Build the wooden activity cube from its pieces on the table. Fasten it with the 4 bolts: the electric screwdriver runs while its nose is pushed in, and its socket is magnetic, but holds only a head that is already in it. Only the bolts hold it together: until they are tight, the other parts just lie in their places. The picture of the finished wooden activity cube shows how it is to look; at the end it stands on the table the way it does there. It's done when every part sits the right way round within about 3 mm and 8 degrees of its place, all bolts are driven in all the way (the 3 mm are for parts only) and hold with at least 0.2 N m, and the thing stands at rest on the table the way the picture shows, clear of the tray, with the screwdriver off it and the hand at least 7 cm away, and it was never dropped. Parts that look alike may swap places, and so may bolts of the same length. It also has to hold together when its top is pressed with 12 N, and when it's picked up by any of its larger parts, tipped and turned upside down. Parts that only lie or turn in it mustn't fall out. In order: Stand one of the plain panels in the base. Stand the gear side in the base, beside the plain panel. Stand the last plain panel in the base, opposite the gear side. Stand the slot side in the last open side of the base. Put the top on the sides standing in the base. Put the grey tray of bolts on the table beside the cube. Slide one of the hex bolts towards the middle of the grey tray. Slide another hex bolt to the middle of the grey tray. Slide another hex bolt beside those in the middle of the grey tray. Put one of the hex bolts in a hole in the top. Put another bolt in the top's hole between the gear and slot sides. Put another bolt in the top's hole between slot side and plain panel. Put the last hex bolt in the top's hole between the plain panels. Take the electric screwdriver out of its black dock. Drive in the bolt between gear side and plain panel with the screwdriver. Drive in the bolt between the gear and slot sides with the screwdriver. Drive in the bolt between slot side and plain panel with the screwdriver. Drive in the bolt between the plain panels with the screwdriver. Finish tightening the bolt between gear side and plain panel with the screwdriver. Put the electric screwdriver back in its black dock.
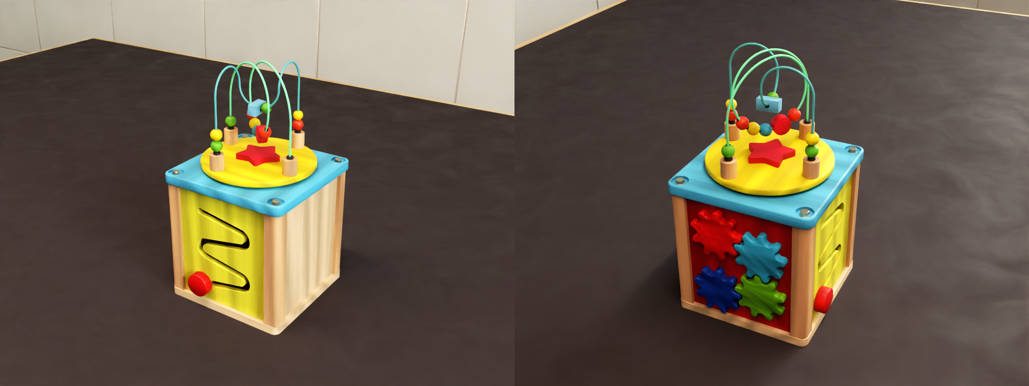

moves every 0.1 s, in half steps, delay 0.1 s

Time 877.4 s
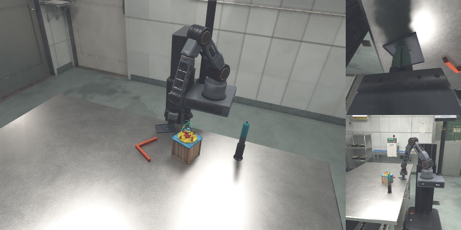C533 R506714553487599501493500400002e537586575

R488500511500522500500
R490500513500524500500
R491500511500522500500
R493502510500518500500
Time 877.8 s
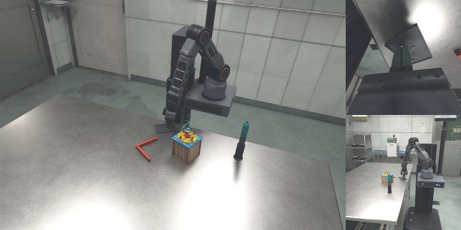C533 R503714556488599502476499403002e536587576

R493504507503514500500
R496508504
R497510500500502500500
hold
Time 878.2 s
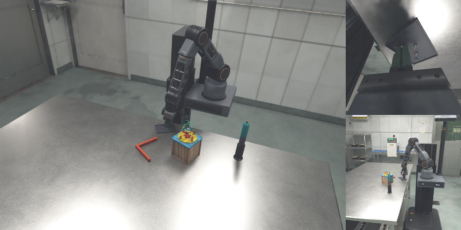C533 R502715557488599504470500405002e534588576

hold
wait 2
R501500501500500500514
R501500501500500500507
R500500500
